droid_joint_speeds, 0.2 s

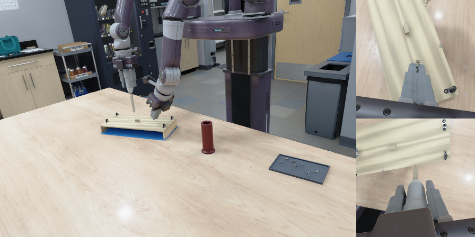R joints 3 26 58 71 1 24 -29, 438 -206 190, 0 1 -100, 43 -90 -1, 35. L joints -15 72 24 73 88 34 21, 442 -41 83, -1 -58 -81, -100 0 0, 2. Torso joints 861. Base. Camera 1031 804 487, -59 -70 -39, -73 67 -10

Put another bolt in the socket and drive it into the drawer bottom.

[0.01, 0.02, 0.00, -0.01, 0.00, 0.00, -0.01, 1.00, -0.09, 0.18, -0.05, -0.17, 0.03, -0.02, 0.07, 1.00, 0.000, 0.000, 0.000, 0.00]
